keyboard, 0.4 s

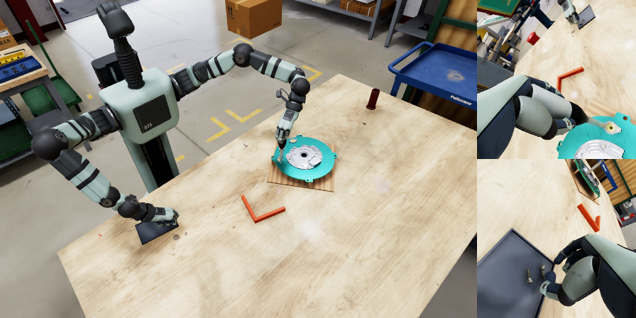R -332 958 600, 0 100 0, 94 1 35, 7, tips 15 25 90, 15 54 92, 5 37 62, -8 34 55. L 119 789 865, -4 100 -1, 52 3 86, 27, tips 13 -20 104, 20 -60 105, 5 -59 105, -8 -34 49. Base. Camera 983, -5 72 69, 100 7 0

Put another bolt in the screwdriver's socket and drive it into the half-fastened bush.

L> f2 x15 ring 0 -1 -1
